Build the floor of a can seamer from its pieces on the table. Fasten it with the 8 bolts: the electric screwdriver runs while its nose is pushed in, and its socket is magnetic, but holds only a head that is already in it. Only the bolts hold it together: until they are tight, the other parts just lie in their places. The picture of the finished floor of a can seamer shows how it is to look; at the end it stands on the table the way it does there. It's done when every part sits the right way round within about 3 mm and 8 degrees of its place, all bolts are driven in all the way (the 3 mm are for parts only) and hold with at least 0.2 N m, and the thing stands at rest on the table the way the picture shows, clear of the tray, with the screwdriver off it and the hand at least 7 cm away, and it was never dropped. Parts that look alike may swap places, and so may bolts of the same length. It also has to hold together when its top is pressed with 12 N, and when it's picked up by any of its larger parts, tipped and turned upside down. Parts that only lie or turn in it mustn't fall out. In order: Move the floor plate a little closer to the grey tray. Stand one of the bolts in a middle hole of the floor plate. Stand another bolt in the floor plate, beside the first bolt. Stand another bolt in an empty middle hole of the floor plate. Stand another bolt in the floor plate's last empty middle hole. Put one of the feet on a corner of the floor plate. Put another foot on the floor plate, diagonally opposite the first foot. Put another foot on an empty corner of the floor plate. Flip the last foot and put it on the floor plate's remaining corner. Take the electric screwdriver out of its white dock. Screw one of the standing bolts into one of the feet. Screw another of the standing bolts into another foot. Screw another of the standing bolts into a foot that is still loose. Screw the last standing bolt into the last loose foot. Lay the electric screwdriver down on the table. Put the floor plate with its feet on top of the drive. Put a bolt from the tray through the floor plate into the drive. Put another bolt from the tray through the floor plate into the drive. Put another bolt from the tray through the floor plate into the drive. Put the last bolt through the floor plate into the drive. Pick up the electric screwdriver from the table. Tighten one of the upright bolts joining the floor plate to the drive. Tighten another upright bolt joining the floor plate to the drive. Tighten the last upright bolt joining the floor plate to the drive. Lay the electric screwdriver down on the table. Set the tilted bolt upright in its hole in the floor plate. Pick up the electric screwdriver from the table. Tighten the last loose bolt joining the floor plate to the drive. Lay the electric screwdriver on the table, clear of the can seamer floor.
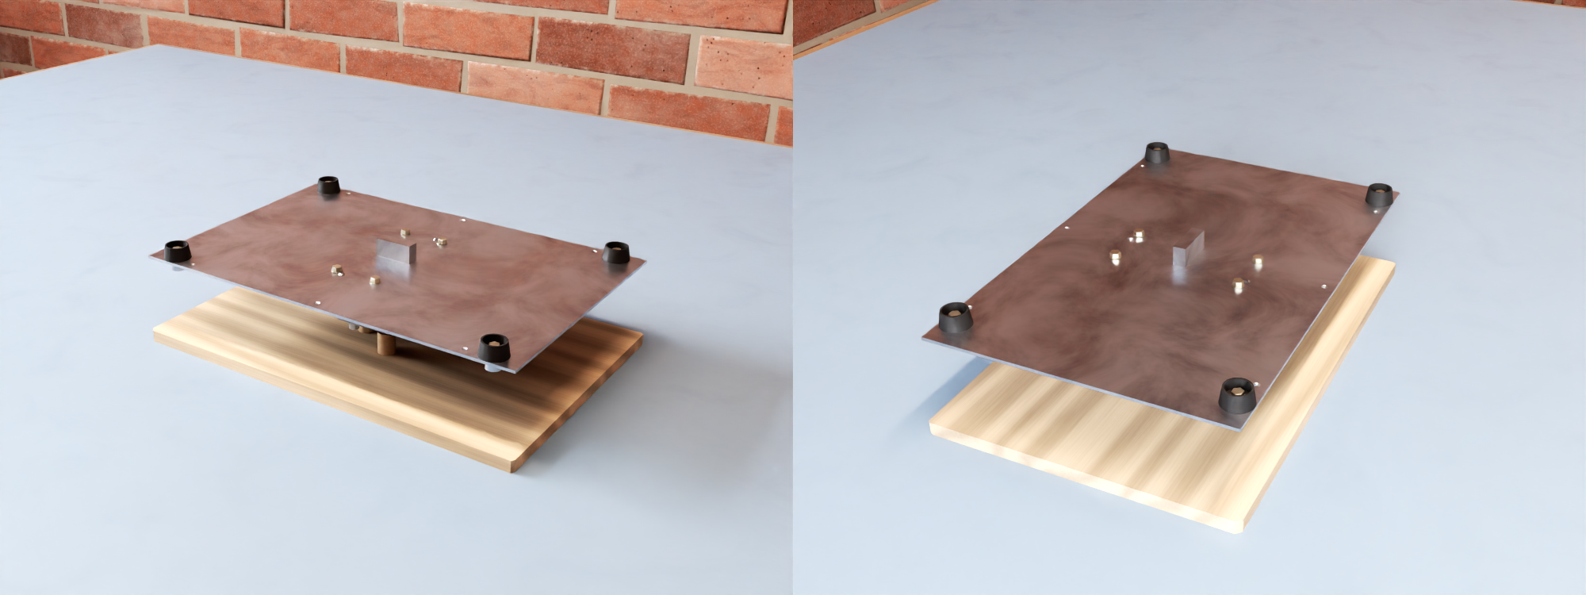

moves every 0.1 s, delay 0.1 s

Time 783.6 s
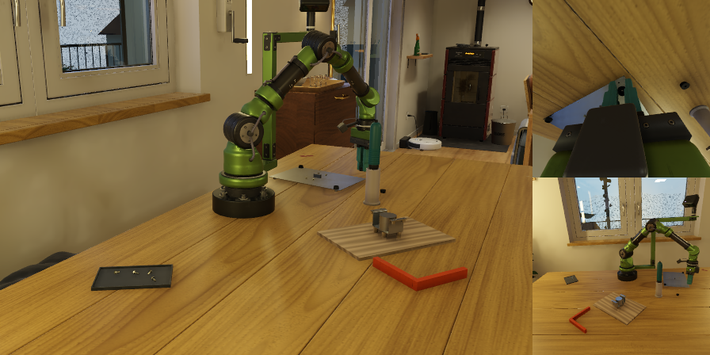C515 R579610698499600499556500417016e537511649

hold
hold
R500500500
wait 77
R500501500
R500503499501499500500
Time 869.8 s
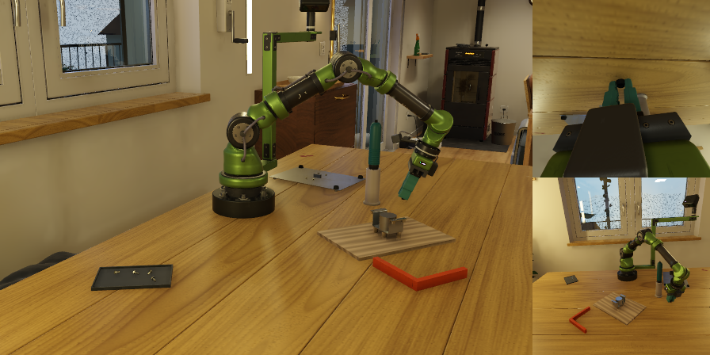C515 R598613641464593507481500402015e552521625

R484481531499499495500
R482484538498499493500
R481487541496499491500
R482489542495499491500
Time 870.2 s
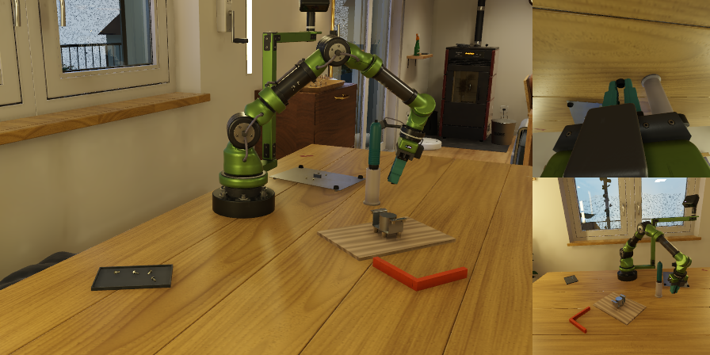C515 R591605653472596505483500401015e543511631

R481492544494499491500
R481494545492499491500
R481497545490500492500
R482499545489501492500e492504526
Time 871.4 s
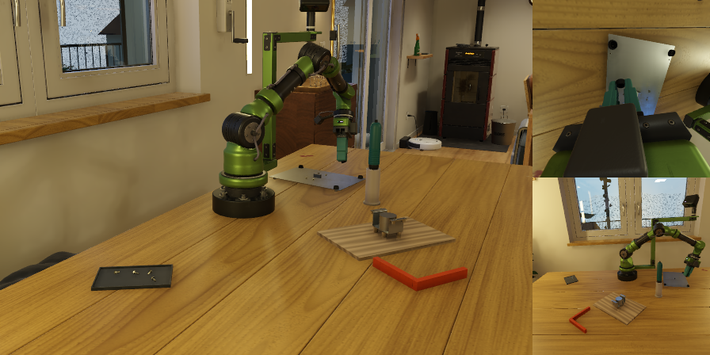C515 R560604708495592460470461413015e535521665

R452502503508509508500
R454499495513508508500e506480468
R457498490516507508500
R460497488517505508500
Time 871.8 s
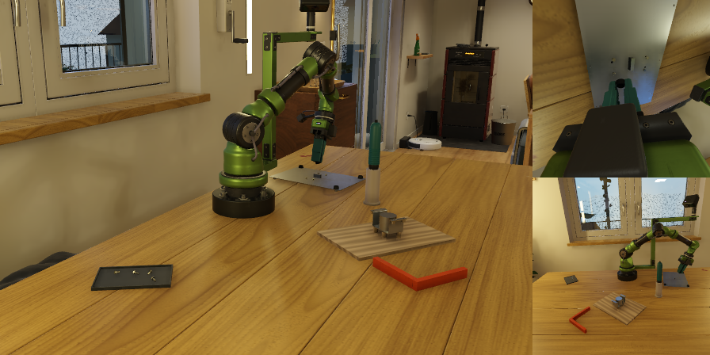C515 R539605710481594471462466414015e538518657

R462497487517504507500
R463498487517504505500
R465501488516503504500
R467504490514502504500
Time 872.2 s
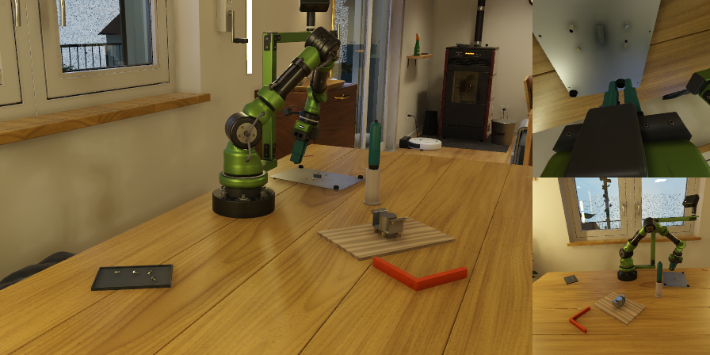C515 R522604704471596498459485410015e538508640

R471508493511502503500
R476511496508501502500e502501493
R483512498
R490511499502500501500
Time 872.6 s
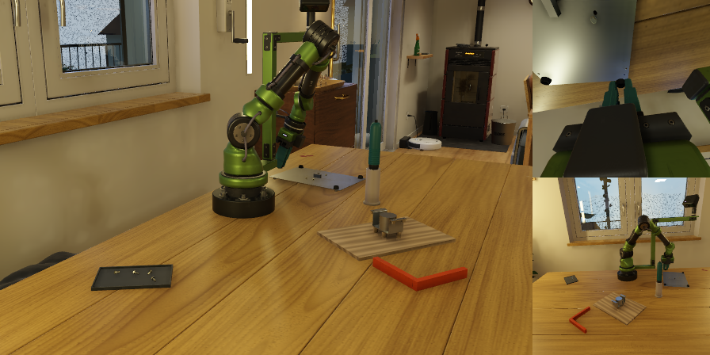C515 R509608701467593515457499410014e537505633

R495507499
hold
hold
hold
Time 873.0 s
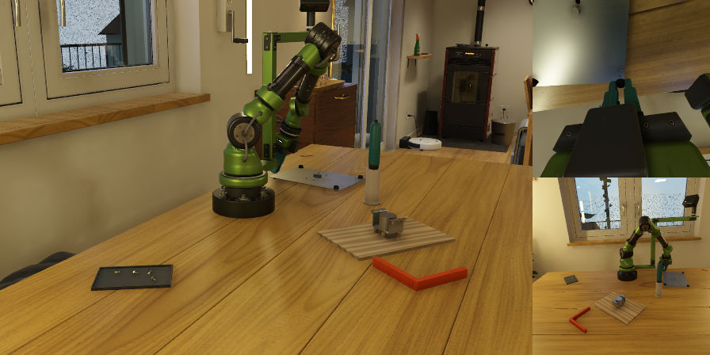C515 R506611701466593516456500410014e538506634

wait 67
R500502500500500499500
R500505501
R500506501501500498500
R500505501
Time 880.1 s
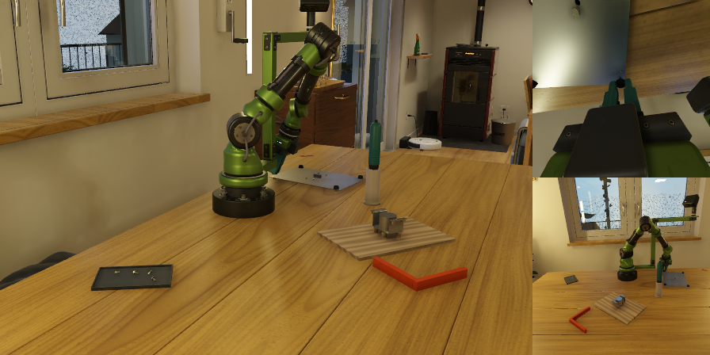C515 R506612701467593517457501410014e537506635

R500504500501501499500
R500503500
R500502500
R500502500
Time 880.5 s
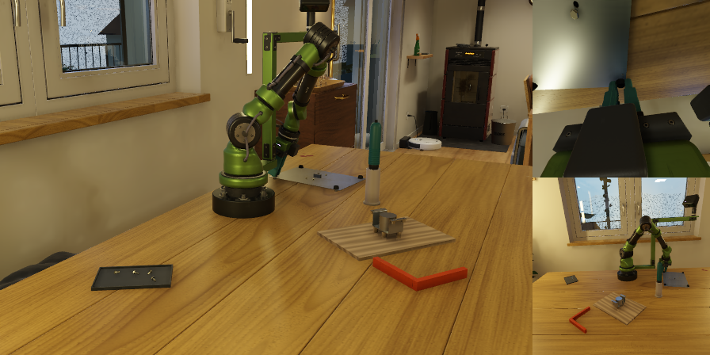C515 R506614701469593518456502410014e537506636

hold
hold
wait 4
Re483488510
hold
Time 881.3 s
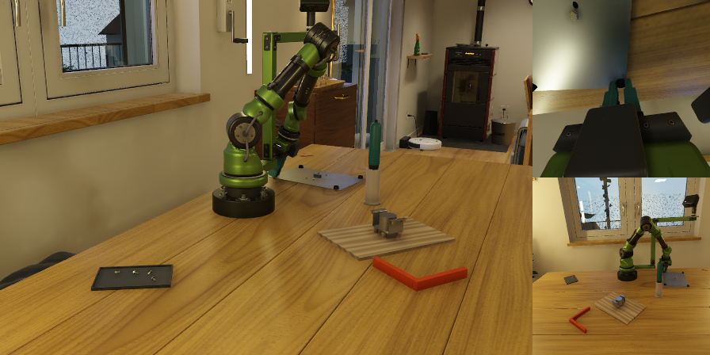C515 R506614701469593518456502410014e537506636

hold
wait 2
R500500500500500500514
R500500500500500500512
hold
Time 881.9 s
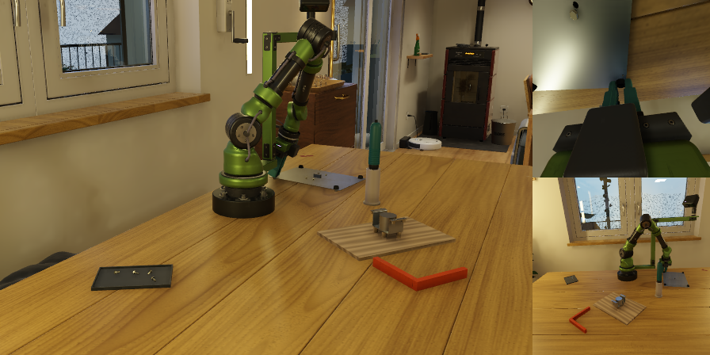C515 R506614701469593518456502410014e533503639

hold
hold
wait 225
R500500500500500500524
R501494500
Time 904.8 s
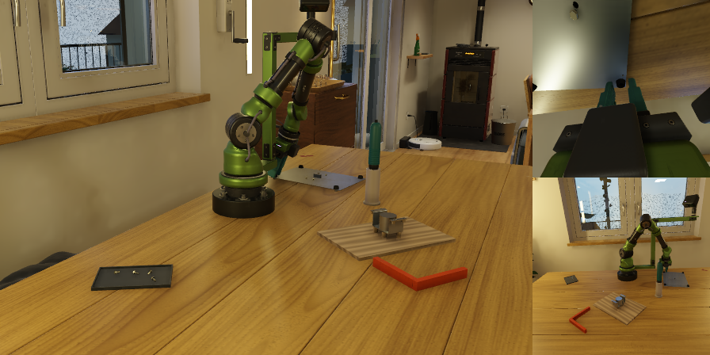C515 R506614701469593518456502410026e533503639

R504486500499500501500
R513480501496500502500
R523479502493502503500
R533481503489504504500
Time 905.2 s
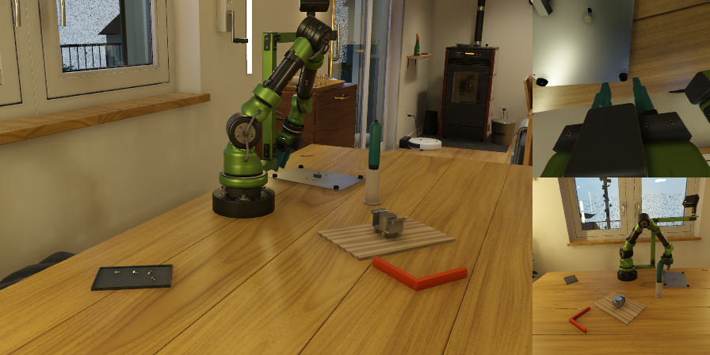C515 R511607701467593514455498411048e532502636

R541485502486506504500
R546490499484507502500
R549493494484508500500
R549494489486508497500e508509508
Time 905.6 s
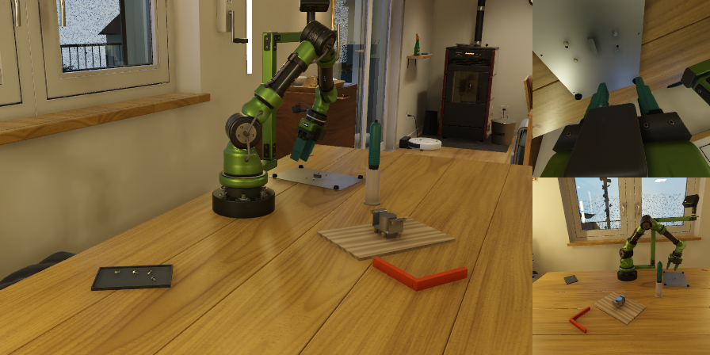C515 R529601702463593498448477418050e535505638

R548494483488509494500
R544493476491509491500
R539491472494508488500
R531491473494505485500
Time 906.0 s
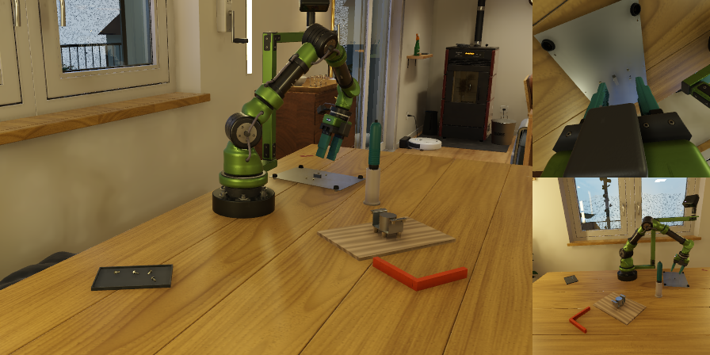C515 R550598693472595487434471430050e536507640

R521492476492502484500
R514491479491500484500
R512490480490500484500
R511490479490500484500
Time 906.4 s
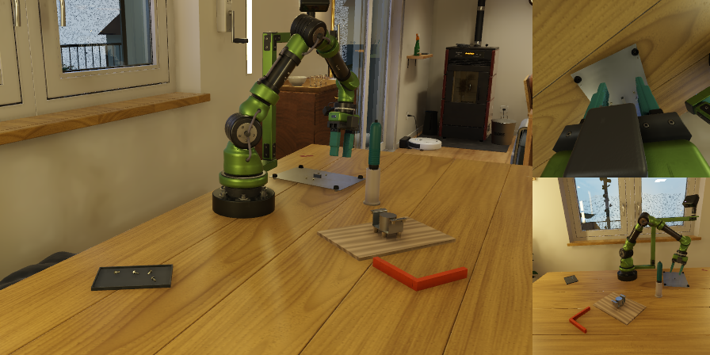C515 R559594683495597477426480435050e528500638

R510490478491500484500
R509489477491500484500
R508488476490500484500
R507488475490500484500
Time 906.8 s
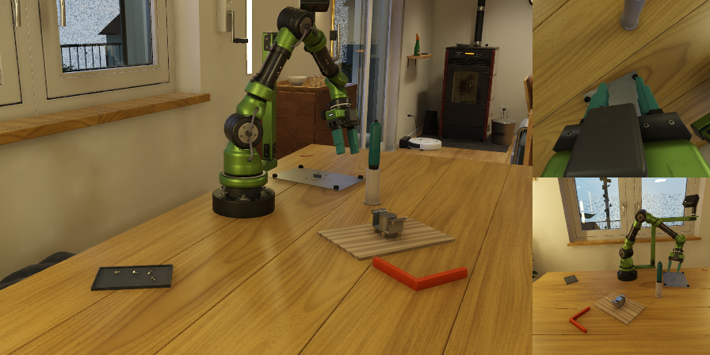C515 R563589673518591463422490438050e520495638

R506487474490501484500
R505486473489501485500
R504485472488501486500
R504486473487502487500
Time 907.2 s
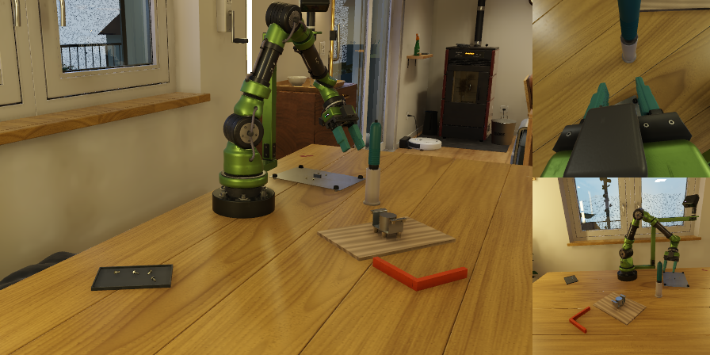C515 R566584661538577449421499439050e512492638

R505488474487502488500
R505490477487501490500
R505492480488501492500e507502501
R507496480492500495500
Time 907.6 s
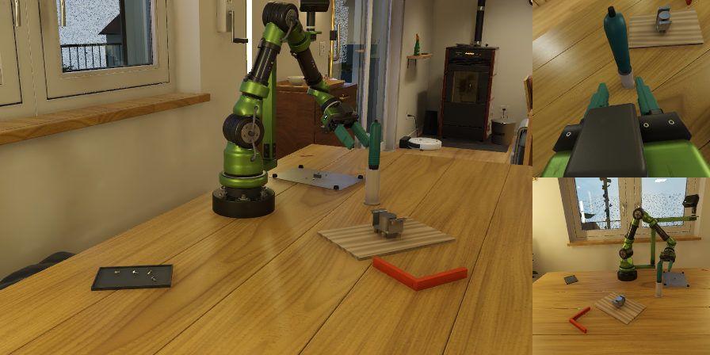C515 R568578650549559435419501441050e510491639

R510501479495500497500
R510504483
R507506488
R504504494500499501500
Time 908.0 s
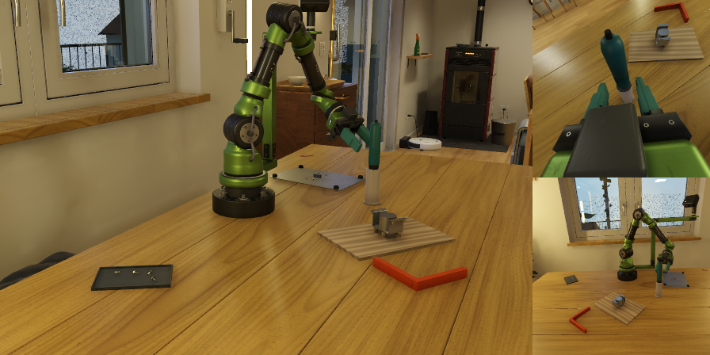C515 R572579642551552431419501441050e513492638

hold
R500500500500500500500
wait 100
R501500500
R502502498
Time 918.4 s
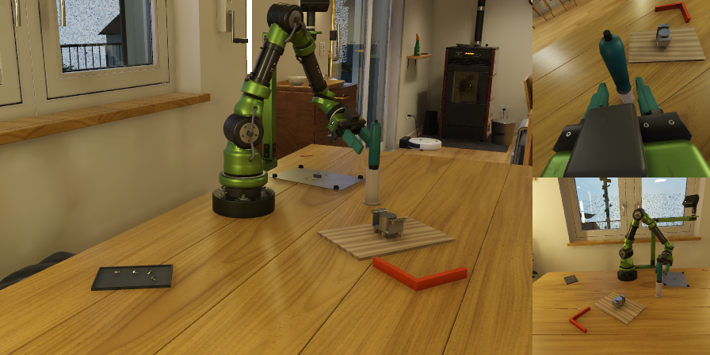C515 R573580641551553432420500440050e513492637

R504505494
R507508490
R509509488
R509510487
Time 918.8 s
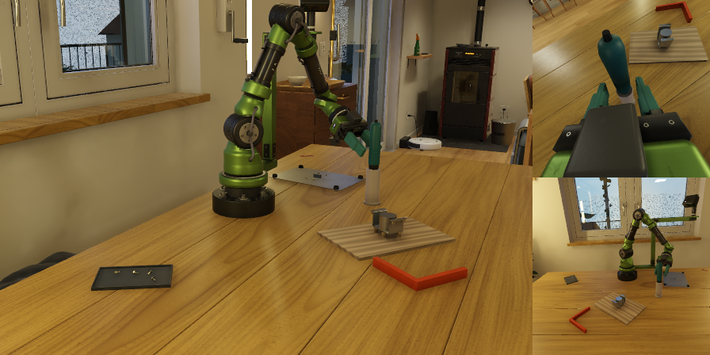C515 R575582639551553432420500440050e515493637

R508509488
R507508490
R507506492
R505504494
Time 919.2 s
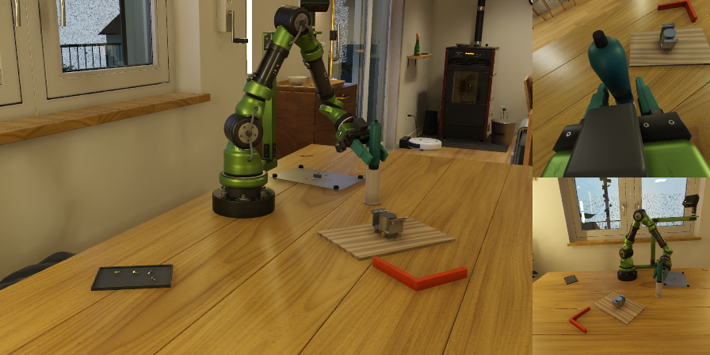C515 R578586633551553432420500440050e518494637

R503503496
R502502498
R501501499500500501460
R500501499500500501460
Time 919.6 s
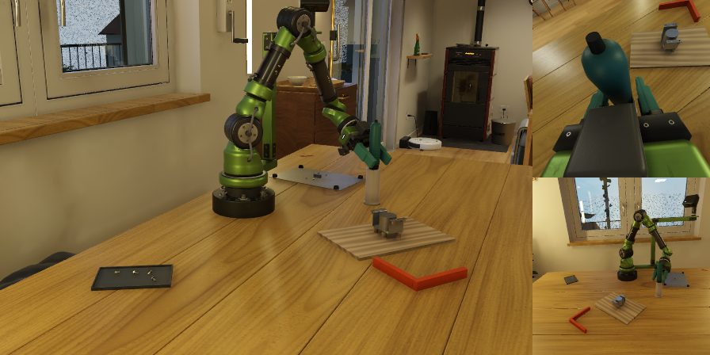C515 R580587631551553432420500440050e519495636

R500500500500500500460
R500500500
R500500500500500500461
hold
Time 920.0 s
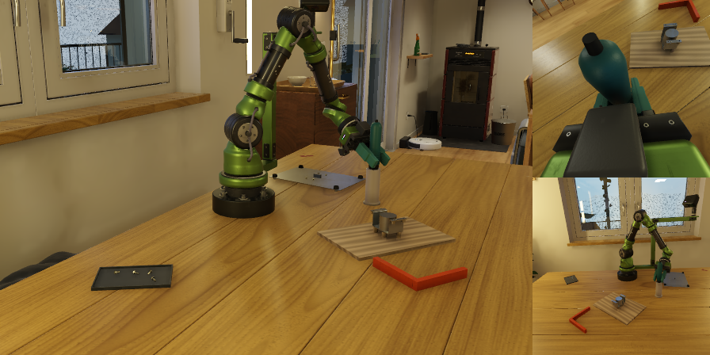C515 R580587631550553432420500441036e520495636

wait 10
Re497499503
hold
hold
hold
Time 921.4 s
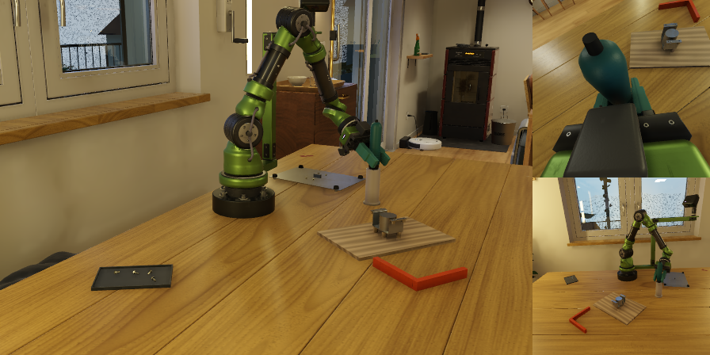C515 R580587631550553432420499441035e519495637

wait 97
R500499500
R501493501
R502484501501500500500
R506475503501500501500
R512469506501501502500
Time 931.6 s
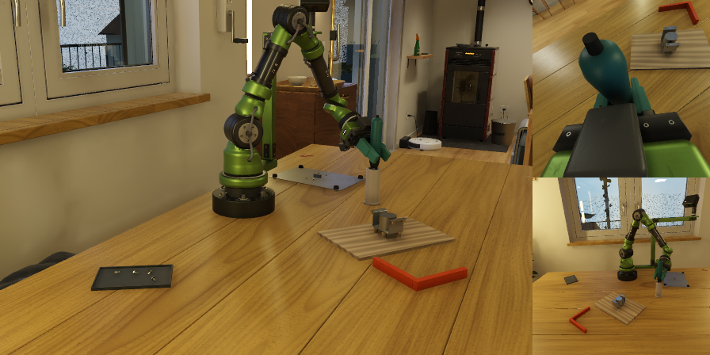C515 R581583631550554432420500440035e517493636

R520466510502502503500
R529462515503501501500
R533462524505499499500
R534464530506497497500
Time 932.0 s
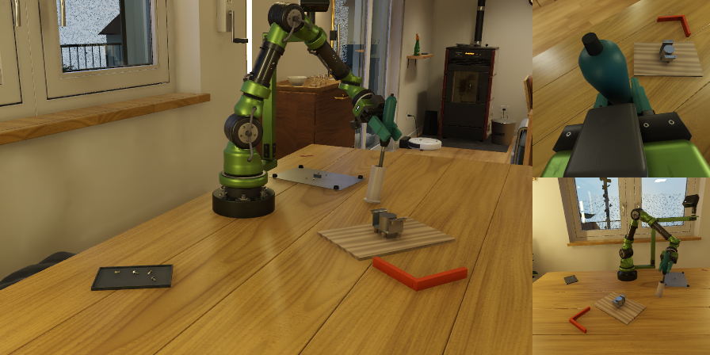C515 R589568636544558431419493442036e514492634

R527471532504491499500
R521477532502484500500
R516481532502481499500
R513483532502481498500
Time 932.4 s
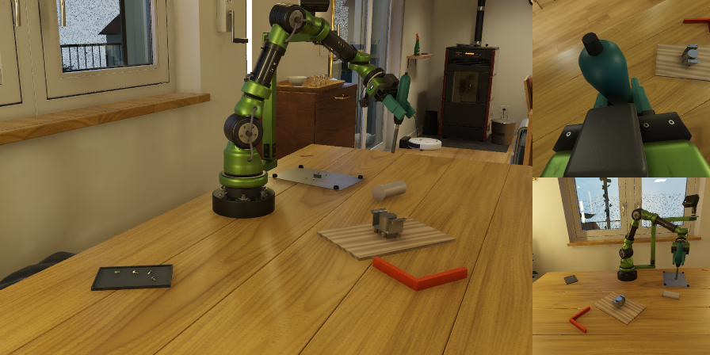C515 R601556650555561444430498429036e515492635

R510483531501481498500
R506484531501481498500
R502485529501482498500
R498486528500482498500
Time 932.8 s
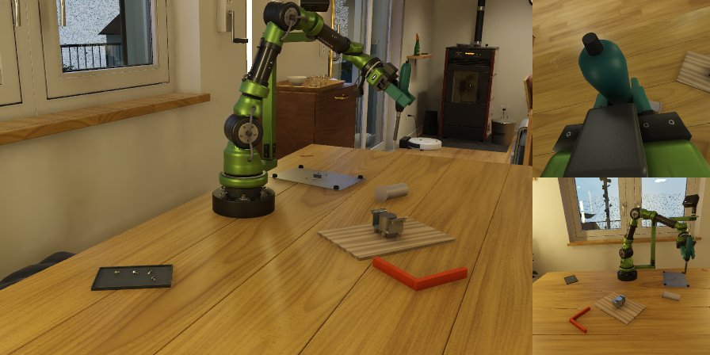C515 R604549664571560463453501412035e511491634

R495487527499482498500
R493488526499481498500
R490491524499481498500
R488494523500482497500
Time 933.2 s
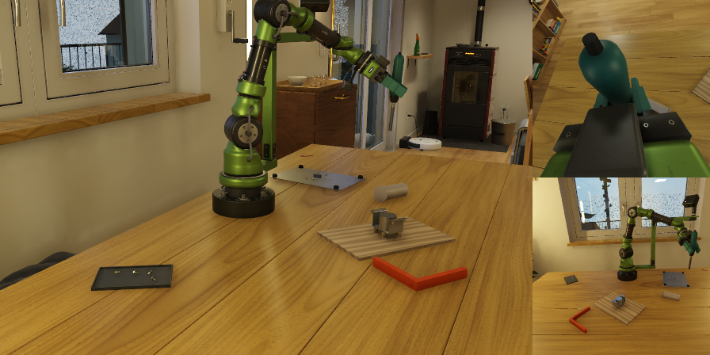C515 R602544676580558484480501402035e505489632

R486497522499482498500
R485499520499482498500
R483501518499482498500
R482502517499481499500
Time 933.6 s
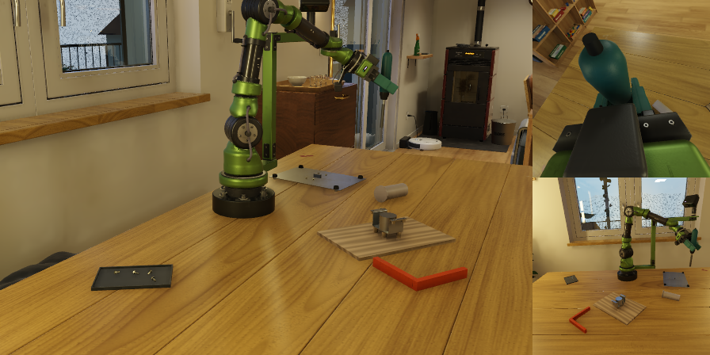C515 R595543685584554507508500400035e497487629

R481504516499481499500
R480506515499482499500
R480508514499482499500
R481509514499482499500
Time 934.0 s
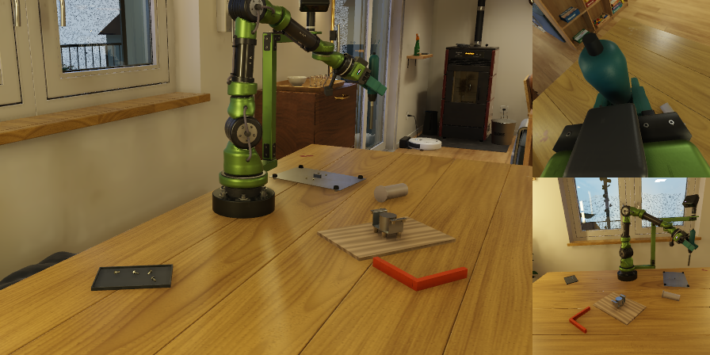C515 R587545692579553529535498407035e489486626

R481511513499481500500
R480512511499482500500
R482511509499484500500
R486509507500487500500e504500492
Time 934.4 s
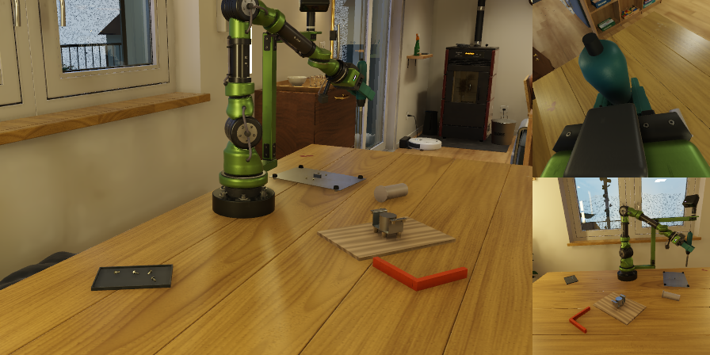C515 R578550697569553549560496420035e484486625

R487508507500488500500e506500492
R485511508499486501500
R483513508499484501500
R482515508500482501500
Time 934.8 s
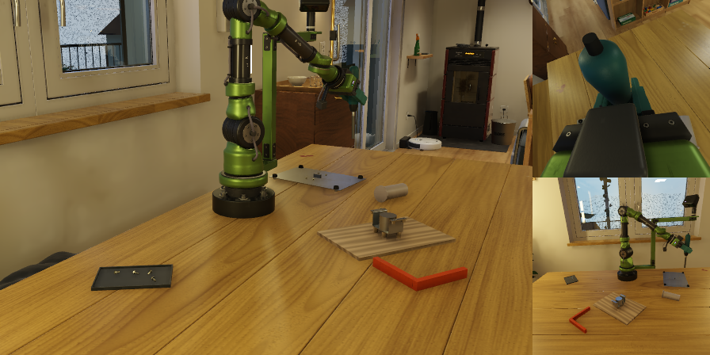C515 R572555700557554562575496434035e485486623

R482517508500481501500
R482517508500481501500
R482517507500482501500
R483518507500482501500
